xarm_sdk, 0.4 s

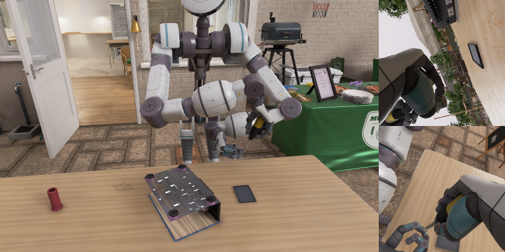R 480 169 261, -20 -30 -93, 14 93 -33, 24, tips 20 34 152, 34 77 154, 8 80 153. L 459 134 129, 57 81 -15, -82 55 -15, 0, tips 24 -51 134, 28 -65 135, 9 -55 84. Base. Camera 1485 -258 782, -90 11 -42, 13 99 -1
right.set_servo_cartesian([480.3, 169.3, 261.2, -160.4, -8.2, 168.7])
right.set_gripper_position(168)
right.move_thumb(20.3, 34.4, 152.4)
right.move_index(33.6, 76.6, 154.1)
right.move_middle(8.5, 80.2, 153.4)
left.set_servo_cartesian([459.5, 134.1, 129.3, -133.6, 77.7, -78.2])
left.set_gripper_position(0)
left.move_thumb(24.2, -50.8, 133.5)
left.move_index(27.7, -65.2, 135.4)
left.move_middle(8.6, -54.7, 84.4)
base.move(0.0, 0.0, 0.0)

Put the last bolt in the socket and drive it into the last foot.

right.set_servo_cartesian([475.3, 161.9, 254.1, -160.4, -8.2, 168.7])
right.set_gripper_position(61)
right.move_thumb(22.9, 66.4, 140.5)
right.move_index(31.2, 63.9, 149.8)
right.move_middle(7.8, 63.1, 145.5)
left.set_servo_cartesian([459.3, 133.9, 129.5, -133.5, 77.8, -78.1])
left.move_thumb(24.8, -52.9, 132.4)
left.move_index(28.4, -61.9, 133.2)
left.move_middle(8.6, -54.7, 84.9)
base.move(0.0, 0.2, 0.0)
